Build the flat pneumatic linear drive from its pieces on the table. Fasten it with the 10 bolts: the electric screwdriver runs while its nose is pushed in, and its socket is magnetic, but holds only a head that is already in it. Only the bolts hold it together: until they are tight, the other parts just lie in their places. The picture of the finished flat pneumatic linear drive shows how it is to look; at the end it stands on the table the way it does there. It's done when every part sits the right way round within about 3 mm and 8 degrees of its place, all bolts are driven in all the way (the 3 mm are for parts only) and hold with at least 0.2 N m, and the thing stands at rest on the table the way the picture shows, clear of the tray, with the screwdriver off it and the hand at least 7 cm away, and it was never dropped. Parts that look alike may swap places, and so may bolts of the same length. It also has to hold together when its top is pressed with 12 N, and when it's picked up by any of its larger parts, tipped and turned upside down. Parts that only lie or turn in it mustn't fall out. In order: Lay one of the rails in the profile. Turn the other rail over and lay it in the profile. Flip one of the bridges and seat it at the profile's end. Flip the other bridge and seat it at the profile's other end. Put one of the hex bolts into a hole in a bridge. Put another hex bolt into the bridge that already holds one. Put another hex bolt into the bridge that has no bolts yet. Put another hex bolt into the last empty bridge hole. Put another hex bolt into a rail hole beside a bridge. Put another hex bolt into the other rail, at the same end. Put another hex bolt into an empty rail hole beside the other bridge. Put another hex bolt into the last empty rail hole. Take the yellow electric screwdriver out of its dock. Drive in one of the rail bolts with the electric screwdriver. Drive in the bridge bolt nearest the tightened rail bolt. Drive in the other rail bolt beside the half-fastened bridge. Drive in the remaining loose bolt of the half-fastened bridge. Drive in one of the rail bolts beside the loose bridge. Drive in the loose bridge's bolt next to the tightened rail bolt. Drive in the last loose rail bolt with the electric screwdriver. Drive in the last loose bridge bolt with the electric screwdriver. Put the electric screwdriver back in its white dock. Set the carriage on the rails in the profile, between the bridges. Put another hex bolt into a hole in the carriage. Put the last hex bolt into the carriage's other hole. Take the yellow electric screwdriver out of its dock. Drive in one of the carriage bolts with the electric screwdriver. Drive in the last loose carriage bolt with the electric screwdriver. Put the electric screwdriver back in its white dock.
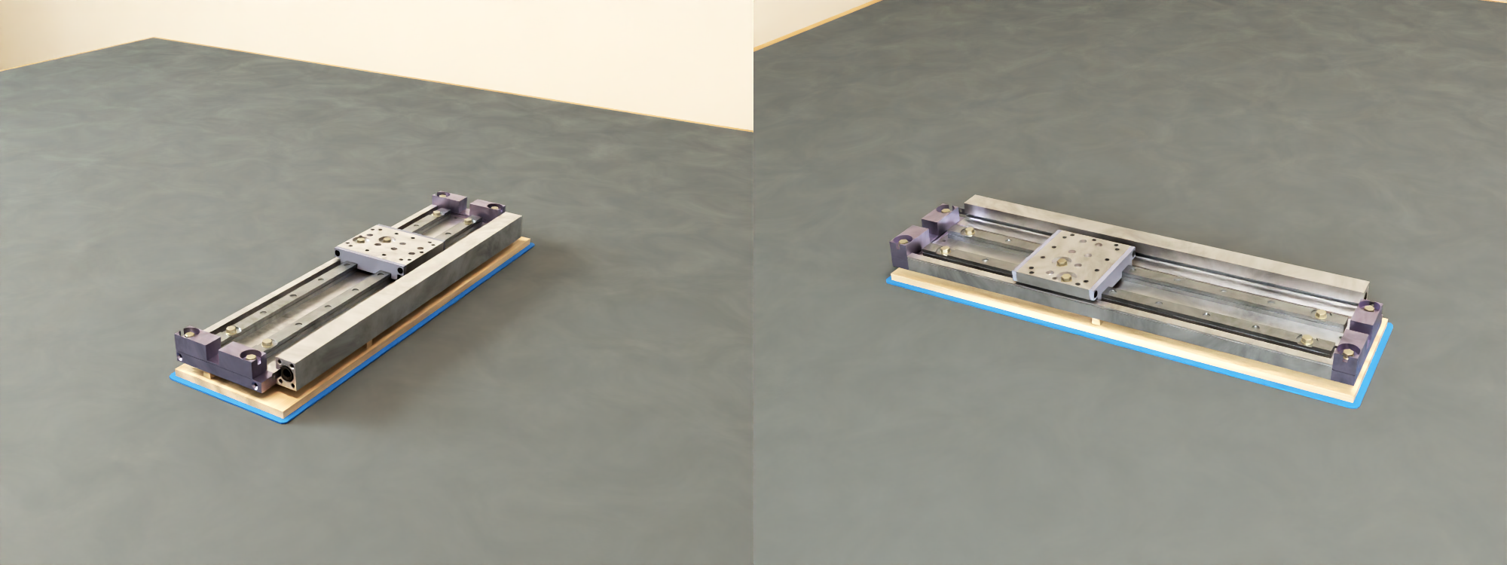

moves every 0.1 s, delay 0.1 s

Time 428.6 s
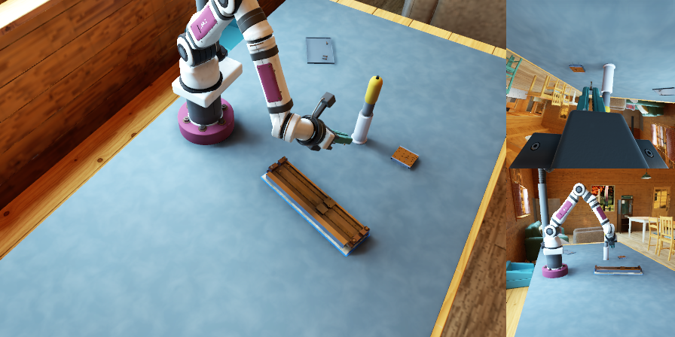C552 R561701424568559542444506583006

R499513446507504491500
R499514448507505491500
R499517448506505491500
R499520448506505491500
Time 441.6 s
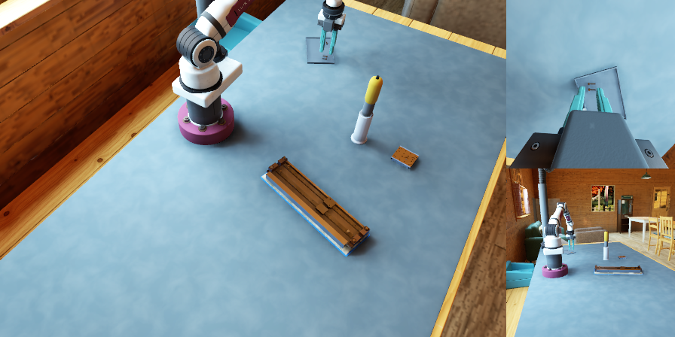C552 R564729556499600500408499540022

R501506505501499500500
R501503502
hold
R500500500500500500500
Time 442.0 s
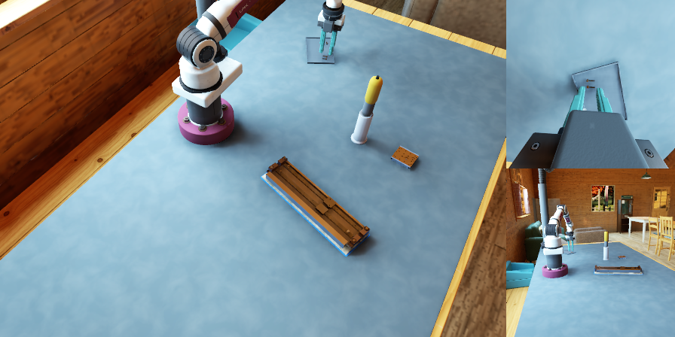C552 R565731558498600501408498539022

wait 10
R500503500500501500500
R500506500500503501500
R500507500
R500506500500501500500
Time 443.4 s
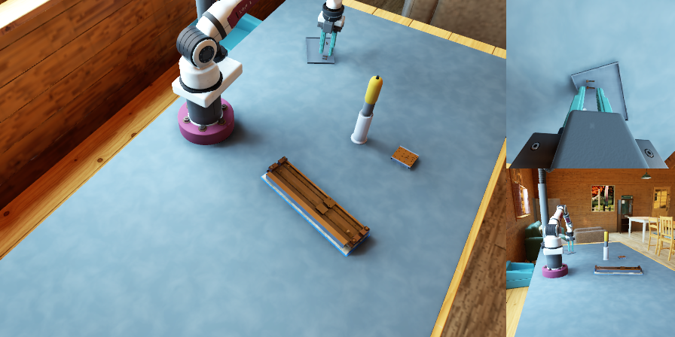C552 R565732558498600500409498541022

R500505500
R499504500
R500503500
R500503500500500500478
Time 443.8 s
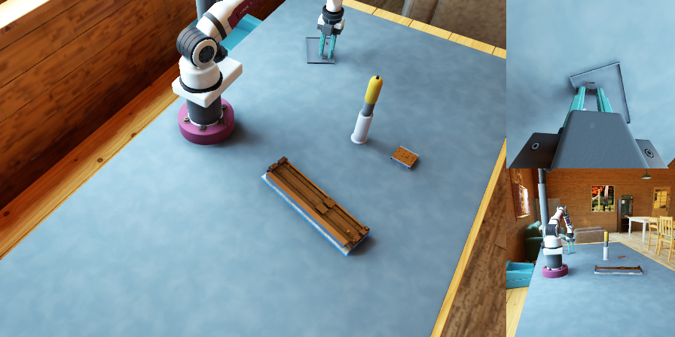C552 R565735558498600500409498542022

hold
hold
hold
hold
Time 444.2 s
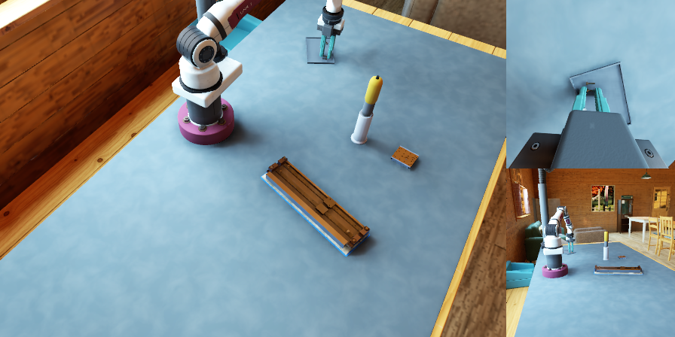C552 R565735558498600500409498542016

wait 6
R500499501
R500497501500501500500
R500495501500505500500
R500494502500509500500
R500494504500515500500
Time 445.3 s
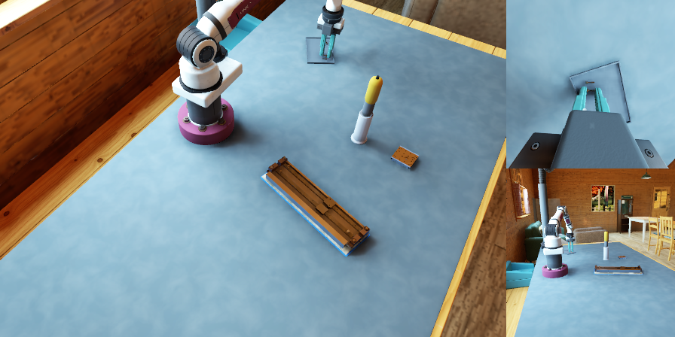C552 R565734558498600500410498544016

R500496505500520500500
R500498505500522500500
R499501505500521500500
R499503504500518500500
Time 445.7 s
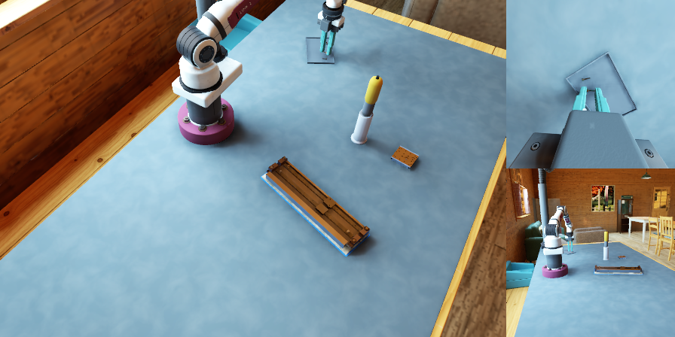C552 R565732560498600501425498566016

R499505503500513500500
R499505502500507500500
R500505501500503499500
R500504500
